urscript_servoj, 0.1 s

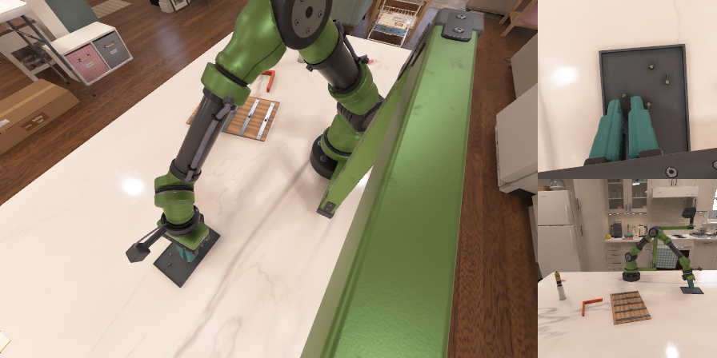R joints -52 40 10 97 2 30 132, 222 467 27, -1 35 -94, 100 3 0, 11. Camera 12 442 530, 24 -44 -87, -88 -48 0
servoj([-0.9148, 0.6937, 0.1802, 1.7017, 0.0274, 0.5305, 2.3060])
rq_move(226)

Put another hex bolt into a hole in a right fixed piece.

servoj([-0.9118, 0.7051, 0.1829, 1.7052, 0.0320, 0.5156, 2.3021])
